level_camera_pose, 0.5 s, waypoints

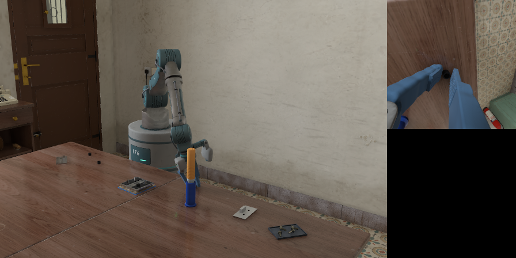R 24 728 1716, 27 96 11, 88 -29 38, 21. Base. Camera 1505, 0 27 96, 100 -1 0
R506682679527596511588471538021 B500500500

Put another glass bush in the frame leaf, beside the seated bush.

R506683679527596511588471538000
